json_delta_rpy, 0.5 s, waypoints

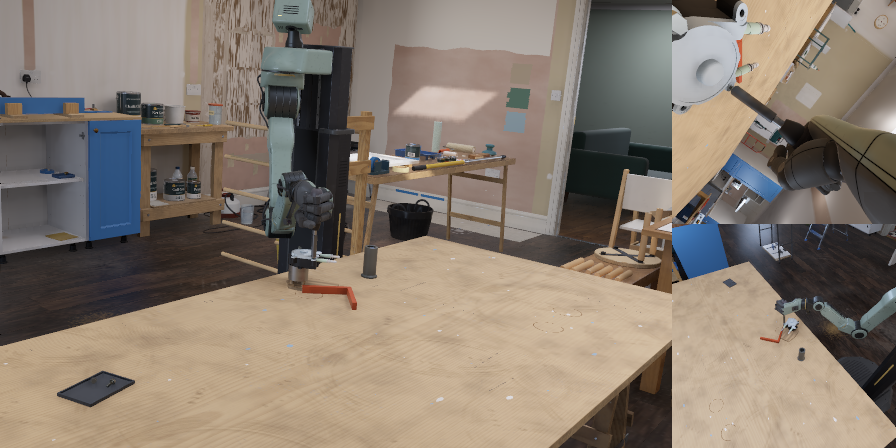R 530 518 220, 94 34 -6, -34 94 -3, 0, tips 44 75 124, 27 47 79, 7 46 79, -13 43 72. Base. Camera 1903 1707 615, -77 -60 -22, -63 77 7

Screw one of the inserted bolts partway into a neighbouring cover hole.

{"arm": {"position": {"x": -1.5, "y": 0.2, "z": 0.1}, "rotation": {"roll": -0.3, "pitch": -0.4, "yaw": 0.2}, "thumb": {"thumb_x": -0.9, "thumb_y": 3.0, "thumb_z": -1.9}, "index": {"index_x": 0.5, "index_y": 9.0, "index_z": -10.0}, "middle": {"middle_x": -0.2, "middle_y": 9.0, "middle_z": -6.9}, "ring": {"ring_x": -0.1, "ring_y": 8.0, "ring_z": -7.7}}}
